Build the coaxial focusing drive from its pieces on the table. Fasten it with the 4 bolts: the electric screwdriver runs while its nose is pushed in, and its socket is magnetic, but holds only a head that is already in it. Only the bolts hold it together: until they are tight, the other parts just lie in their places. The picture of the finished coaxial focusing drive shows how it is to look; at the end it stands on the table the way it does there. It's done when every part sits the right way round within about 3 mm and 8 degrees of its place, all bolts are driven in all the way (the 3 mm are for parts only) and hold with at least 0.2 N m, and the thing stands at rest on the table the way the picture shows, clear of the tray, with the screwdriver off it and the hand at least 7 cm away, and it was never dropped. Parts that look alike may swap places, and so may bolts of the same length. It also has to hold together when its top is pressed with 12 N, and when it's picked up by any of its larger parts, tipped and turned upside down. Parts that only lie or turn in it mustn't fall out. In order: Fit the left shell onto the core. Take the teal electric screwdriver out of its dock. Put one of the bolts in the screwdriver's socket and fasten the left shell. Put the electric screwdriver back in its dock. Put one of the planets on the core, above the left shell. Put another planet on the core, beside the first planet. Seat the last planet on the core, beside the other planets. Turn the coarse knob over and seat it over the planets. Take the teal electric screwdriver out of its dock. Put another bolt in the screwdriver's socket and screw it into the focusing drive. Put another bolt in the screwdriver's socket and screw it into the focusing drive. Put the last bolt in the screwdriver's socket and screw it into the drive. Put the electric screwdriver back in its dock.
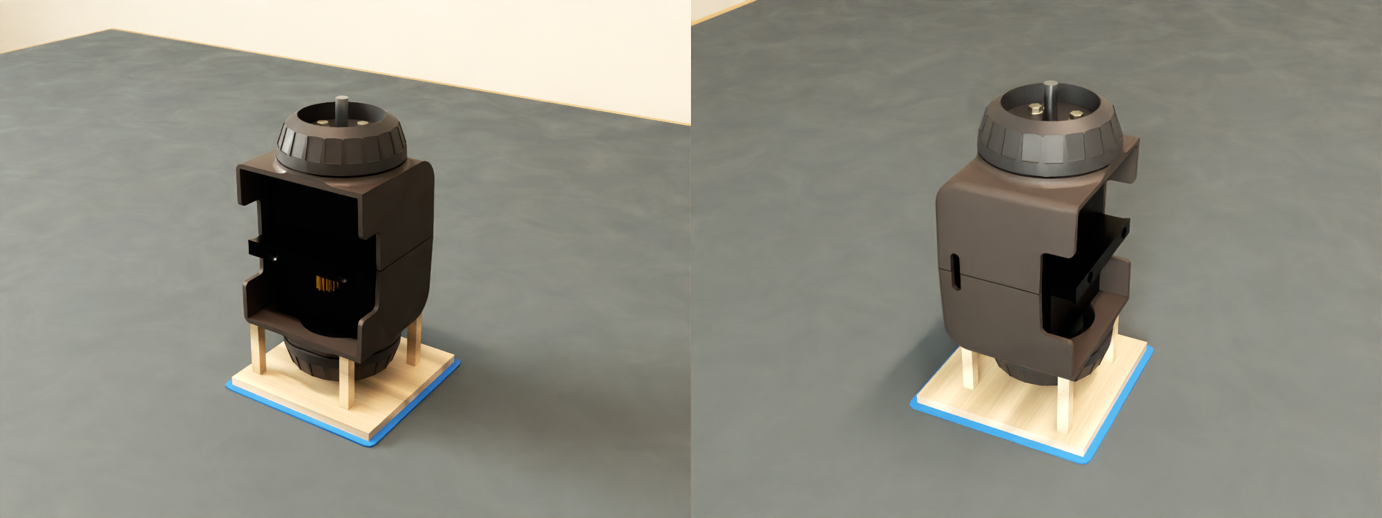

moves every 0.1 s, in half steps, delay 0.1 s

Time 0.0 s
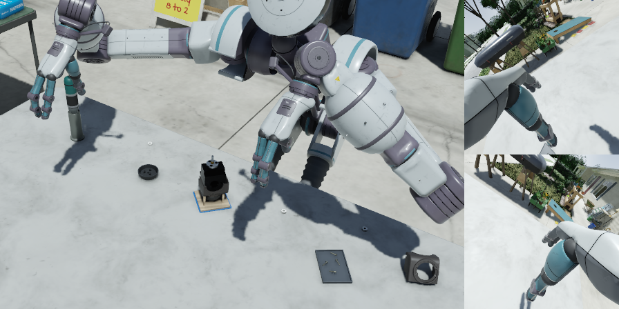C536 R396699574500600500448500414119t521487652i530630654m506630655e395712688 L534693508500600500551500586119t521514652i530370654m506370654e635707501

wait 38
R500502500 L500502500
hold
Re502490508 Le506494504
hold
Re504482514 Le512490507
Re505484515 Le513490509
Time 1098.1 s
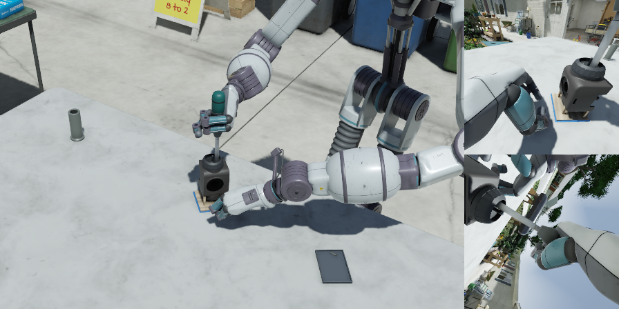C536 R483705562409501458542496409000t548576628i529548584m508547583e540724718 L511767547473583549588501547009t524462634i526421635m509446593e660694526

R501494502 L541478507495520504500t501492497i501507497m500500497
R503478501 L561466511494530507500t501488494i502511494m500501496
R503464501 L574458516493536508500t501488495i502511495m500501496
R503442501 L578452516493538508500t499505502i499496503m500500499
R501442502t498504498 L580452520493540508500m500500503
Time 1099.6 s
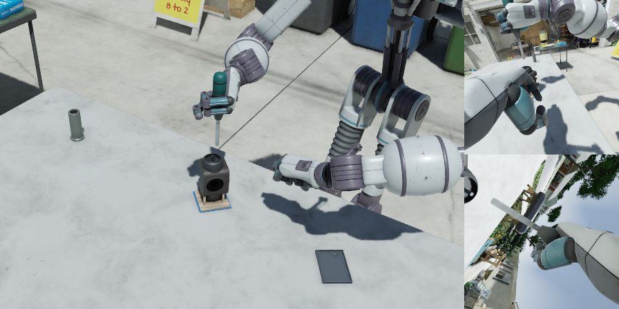C536 R483691563409499458542496409000t548576628i530548584m507547583e532719718 L555745553497589545590522462003t524459634i527425635m509446593e688677517

L536502488493540508500
L536502488493540508500
L535498486492540506500
L537498485492540506500
L537498485493540508500
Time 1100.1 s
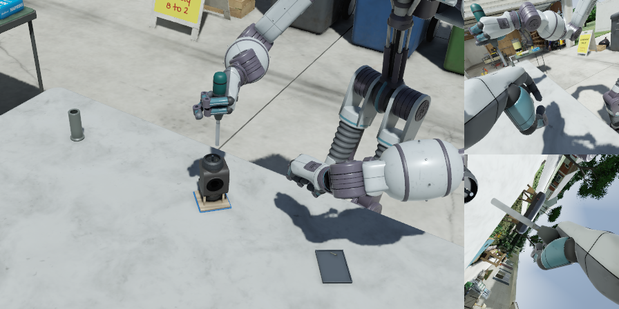C536 R483691563409499458542496409000t548576628i529548584m507547583e532719718 L565745550504592538571524434003t524459634i527425635m509446593e686677517

L537500485493538508500e488490493
L537500485492538506500
L537498485492540506500
Rm500508490 L537500485492540506500
L536502483492540506500
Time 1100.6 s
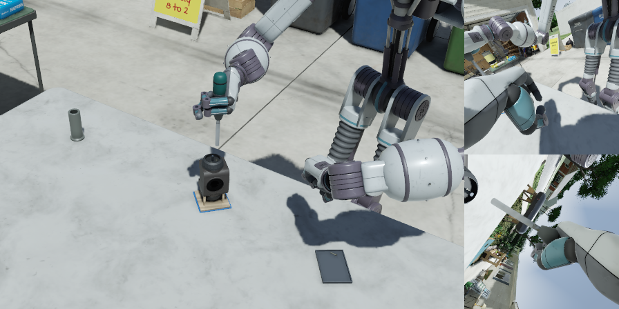C536 R483691563409499458542496409000t548576628i529548584m507547583e532719718 L574745545508595529543523413003t524459634i527425635m509446593e684675515

L534504482492540506500
L530504479492540506500
L526508475490538507500
L521510470490538507500e480490494
L517516466493540508500
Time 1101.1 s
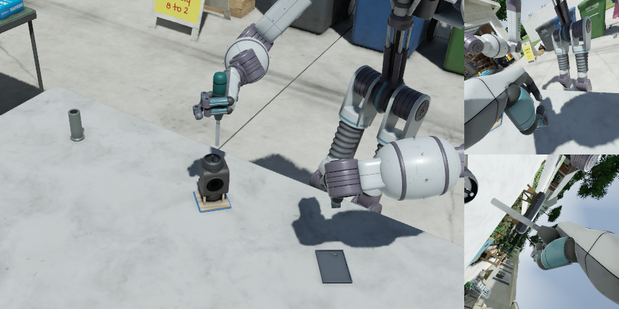C536 R483691563409499458542496409000t548576628i529548584m507547583e532719718 L582746540509598519510518402003t524459634i527425635m509446593e682674514

L513518461493540508500
Rm501508490 L508528456492540506500
L501528451490538507500
L495530447490538507500
Ri500507488 L493532448490538507500
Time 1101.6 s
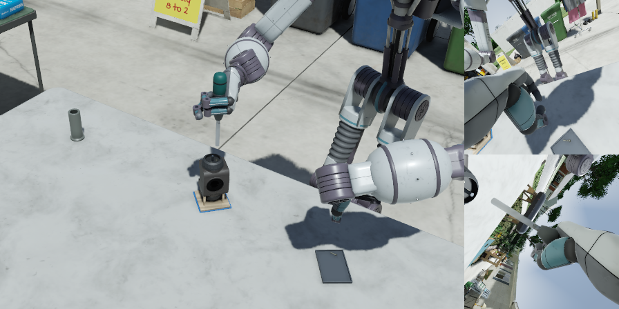C536 R483691563409499458542496409000t548576628i530548584m508547583e532719718 L584751529506599510476511404003t524459634i527425635m509446593e675673514

L492534451490540507500
Rm500507489 L492534455490538507500e466496498
L495538460490530507500
L496544469494522505500
Ri501507488 L497542484
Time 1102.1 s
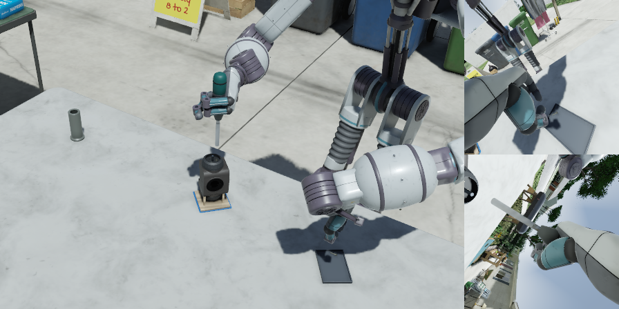C536 R483691563409499458542496409000t548576629i529548584m508547583e532719718 L582760517501600502447502415003t524459634i527425635m509446593e666674514

Rm500508490 L498532496
L499518503
L499506503
L501500502498500501500
hold
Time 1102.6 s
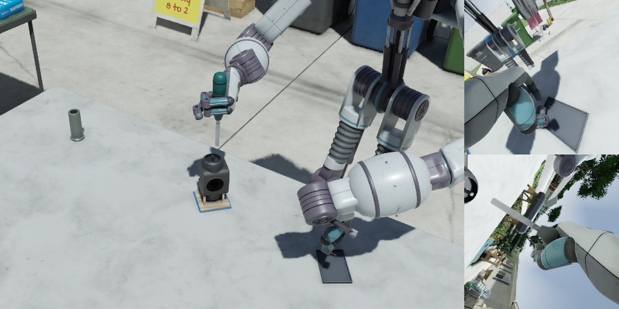C536 R483691563409499458542496409000t548576629i529548584m508547583e532719718 L582767515500600501443501418003t524459634i527425635m509446593e663676515

hold
hold
hold
hold
L500500500
Ri501507488
hold
hold
hold
hold
Ri502507488m499508490
hold
hold
hold
hold
Ri501507488m500508490
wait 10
Rm500507489
hold
hold
hold
Ri501507488
hold
Rm501508490
hold
hold
Rm500508490
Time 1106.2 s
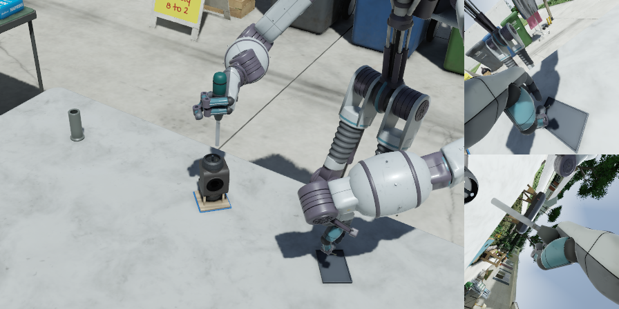C536 R483691563409499458542496409000t548576629i530548584m508547583e532719718 L582767515500600500443500418003t524459634i527425635m509446593e664676515

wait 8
Rm499508490
hold
hold
hold
hold
hold
Rm500508490
hold
hold
hold
hold
hold
hold
Ri501507489
hold
Rm501508490
hold
L500502500
L499518503500492500500
L500536504499486498500
L503542505
Rm500507489 L501532502500496500500
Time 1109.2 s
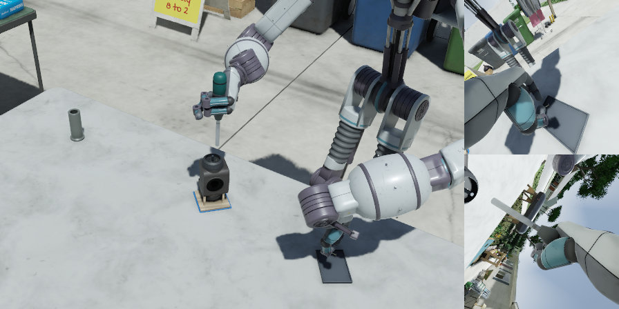C536 R483691563409499458542496409000t548576629i529548584m508547583e532719718 L582770515501600500447501415003t524459634i527425635m509446593e663678516

L500518500
L502512499
L501510502
Rm500508490 L500508500
L496506495
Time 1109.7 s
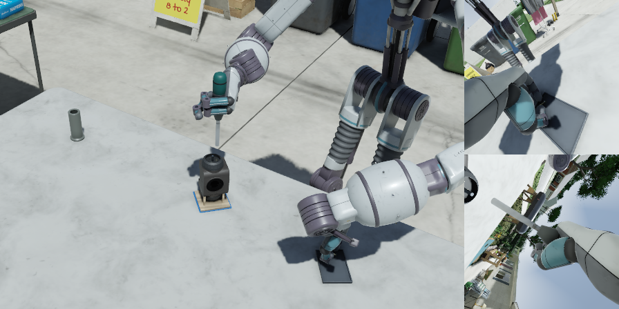C536 R483691563409499458542496409000t548576629i529548584m508547583e532719718 L582775515501600500448501414003t524459634i527425635m509446593e662680517

Rm499508490 L491506486
L487504482
L486504480i500500502
L491502486
hold
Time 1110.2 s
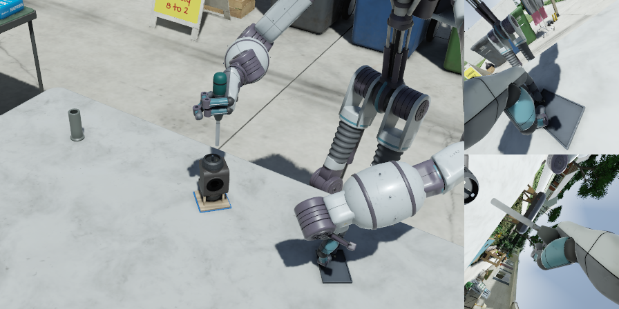C536 R483691563409499458542496409000t548576629i529548584m507547583e532719718 L580776512501600501448501415003t524459634i527425635m509446593e659681518

Rm500508490 L500500500
hold
Li499499500
hold
hold
hold
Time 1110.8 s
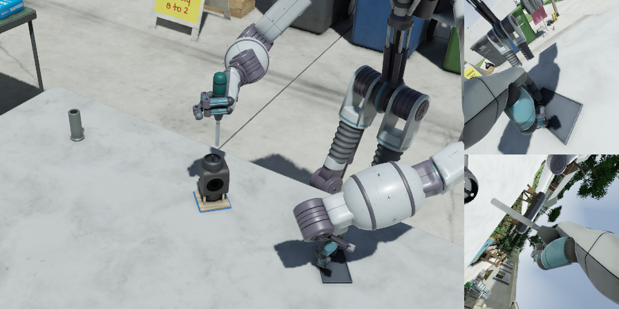C536 R483691563409499458542496409000t548576629i529548584m508547583e532719718 L579776512501600500448501414003t524459634i526425636m509446593e659681518

hold
hold
hold
Rm501508490
L502502499
L502504499i500499500
hold
hold
hold
Rm500507489
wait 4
Rm499508490
hold
hold
Li499499501
Lt500498500i500501501
Rm500508490 Lt500499499
Lt500497498i500502499m500500498
Lt501495498i501504498m500501496
R500500500500500500500 L500500500t501495498i501504498
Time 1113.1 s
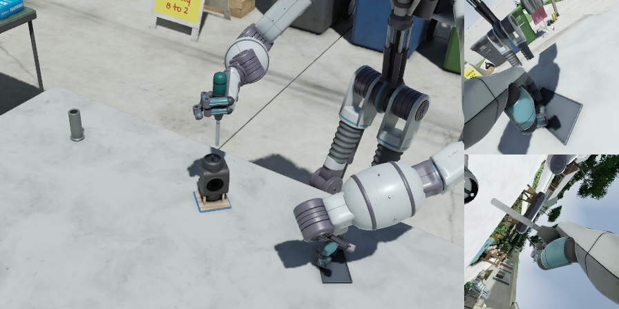C536 R483691563409499458542496409000t548576629i529548584m507547583e532719718 L579776512501600500448501414001t524457633i527426635m509446593e659681518

Lm500500496
Lt500498500i500502500m500500496
Lt500498500i500502500m500500496
Lt500498500i500502500m500500496
Rm501508490 Lt500501501i500499501m500500496
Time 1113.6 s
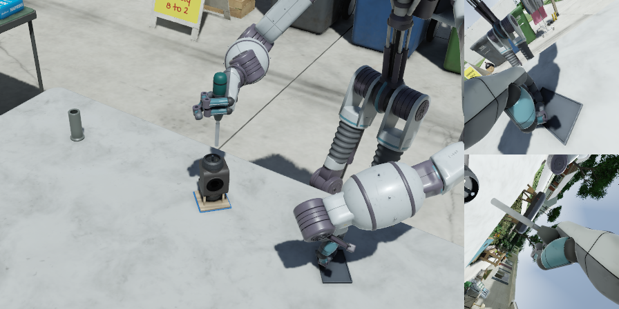C536 R483691563409498458542496409000t548576629i529548584m507547583e533719718 L579776512501600500448501414000t525452631i527430633m509446586e659681518

Lt499505502i499496502m499499508
Lm500500508
Lm500499508
Lt500499501i500500501
L500502500t500495500i500504500
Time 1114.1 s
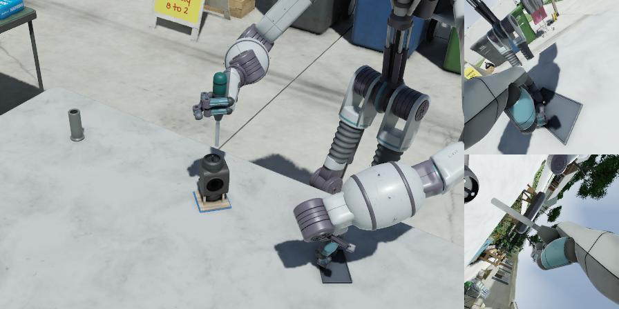C536 R483691563409498458542496409000t548576629i529548584m508547583e533719718 L579776512501600500448501414000t524456633i527428635m509446592e659681518

Rm500508489 L497506499i500505500
Lt500495500i500505500
L499508498t500496500i500504500
Lt500500499i500501500
Rm499508490 Lt501498498i501503499m500500497
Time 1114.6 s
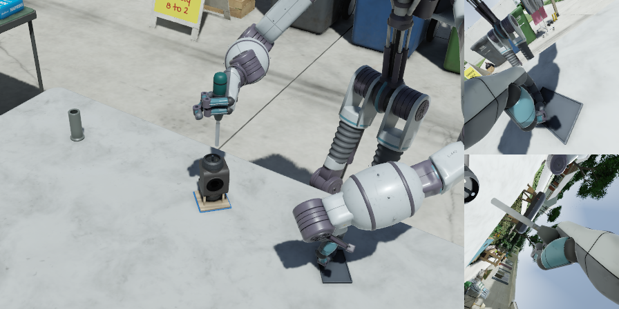C536 R483691563409498458542496409000t548576629i529548584m508547583e533719718 L579776512501600501448501414000t524450633i527432635m509446593e658681518

L500504500t501496497i501505498m500501496
L502500499m500501496
L502492499i500503499m500500496
L499486498t500498499i500501499m500500496
L499480498m500500496
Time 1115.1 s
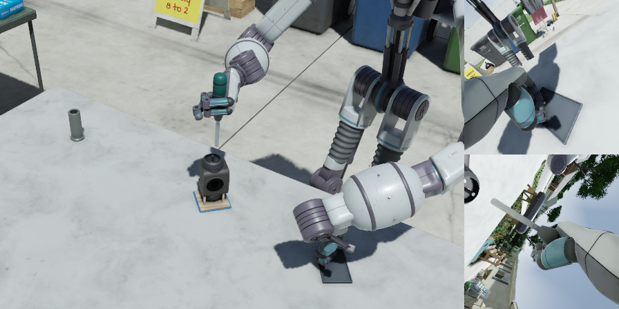C536 R483691563409499458542496409000t548576629i529548584m507547583e533719718 L579776512501600500448501415000t524450632i528434635m509446588e659681518

L500478500m500500497
Rm500508489 L502476499t501498500m500499498
L504476498
L504482498
Li500502499
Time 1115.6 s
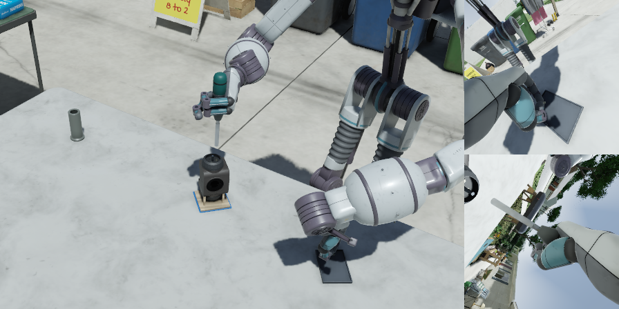C536 R483691563409498458542496409000t548576629i529548584m507547583e533719718 L579770511500600500448500414000t524450632i528434635m509445583e660679516

Lt500498499
Rm501508489
hold
Lt501497499i501503499m500500499
Lt501497498m500500498
Lt501496498i501504498m500499497
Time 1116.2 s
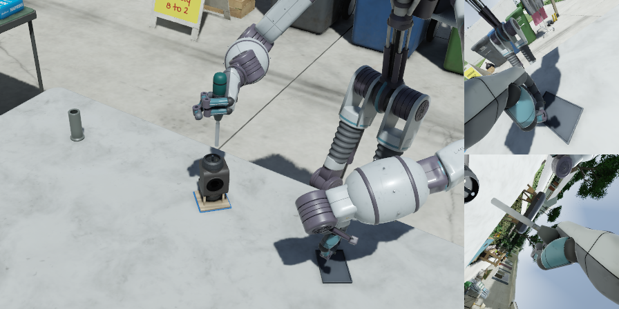C536 R483691563409498458542496409000t548576629i529548584m508547583e533719718 L579769511501600500448501414000t524450633i528434635m509445583e661678516

Lm500499497
Rm500508490
hold
Lm500500499
hold
hold
Rm499508489
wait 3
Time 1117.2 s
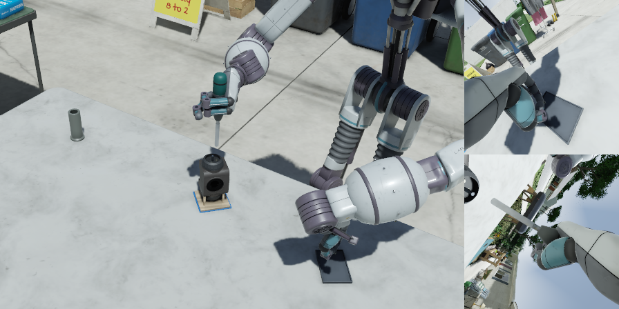C536 R483691563409498458542496409000t548576629i529548584m508547583e533719718 L579769511501600500448501414000t525450633i528434635m509444579e661678516

hold
hold
hold
Rm500508490
hold
hold
hold
hold
Rm501508489
hold
hold
hold
hold
hold
Rm500508489
hold
hold
hold
hold
Rm499508490
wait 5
Lt501495498
Rm500507489 Li500503499
hold
hold
R502498499 L500498500i501504498
R504500485 L498490501
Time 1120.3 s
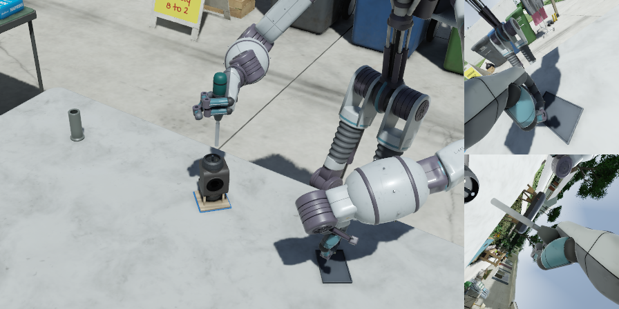C536 R483691563409498458542496409000t548576629i529548584m507547583e533719718 L579769511501600500448501414000t524449633i528434635m509444579e661678516

R508504465501498497500m501508490 L496480502
R513506443501496497500 L494476501500494500500
R517506428501494497500 L492478502499488498500t501495497
R520506420501494497500 L486484502501478497500
R520508420501494497500 L479488503501468497500
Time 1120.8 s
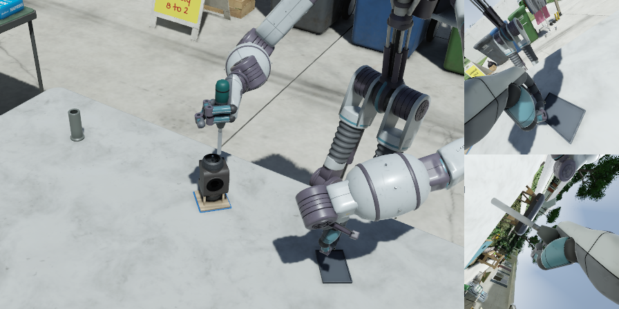C536 R485692553410499456544496410000t548576629i529548584m508547583e533720709 L578765511501600500452500412000t525449633i528434635m509444579e661677516

R522510419501494497500m500508490 L476490505501462497500
R523508417501494497500 L473490508498460496500e502500499
R523506425501494497500 L473488508498460496500
R518504443 L474490506498460496500
R510502469 L475490507501460497500
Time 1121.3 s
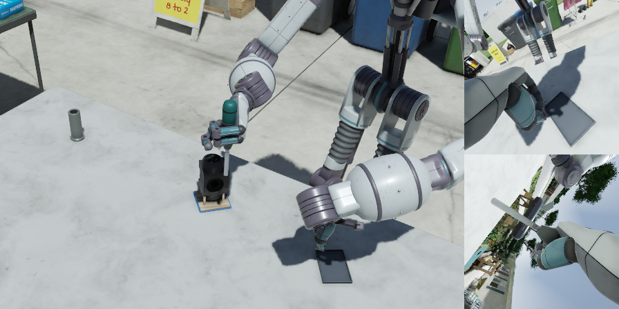C536 R490695532412499452548496412000t548576629i529548584m508547583e535721690 L572762513505600500481501402000t525449633i528434635m509444579e661678516

R506500489501498497500 L473488508501460497500
Rm499508490 L473488508499460498500
L475490507499460498500
L476492505500460496500
L475492503504460494500e506498499
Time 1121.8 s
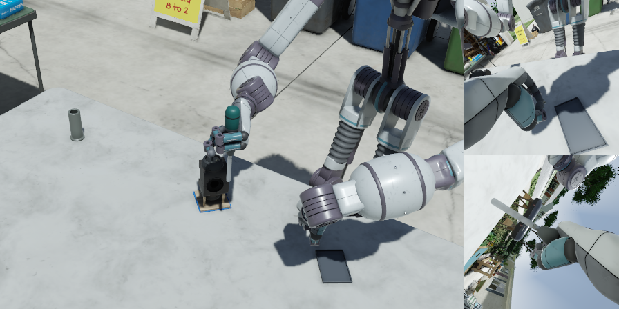C536 R492695528413499451549496413000t548576629i529548584m507547583e535721687 L565760515508600502516500401000t525449633i528434635m509444579e663679516

L473492504507462492500
L476492505508464489500
L477492507510464489500
Rm500507489 L475492503510462489500
L475490503510462489500
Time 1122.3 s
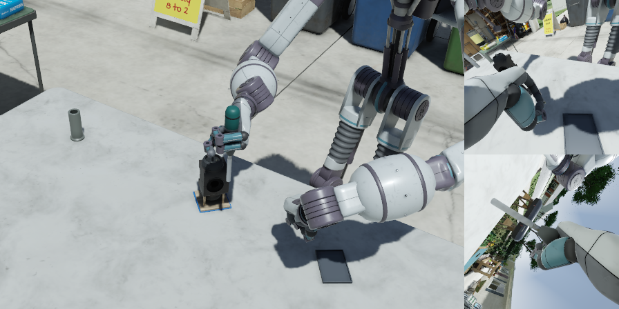C536 R492695528413499451549496413000t548576629i529548584m507547583e535721687 L559758516515598511548502412000t525449633i528434635m509444579e663680517

L476492505510464489500
L475492503510464489500
L472492502510464489500e496498500
Rm501508490 L475494503510464489500
L475494503510464489500
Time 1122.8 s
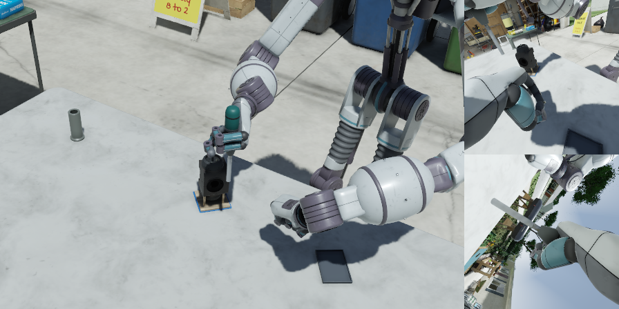C536 R492695528413499451549496413000t548576629i529548584m507547583e535721687 L553756518520595526574503433000t525449633i528434635m509444579e661681517

L478494504512462488500
L476490505512462488500
L475488503515466491500
Rm500508490 L476492505521470493500
L478494504524470495500
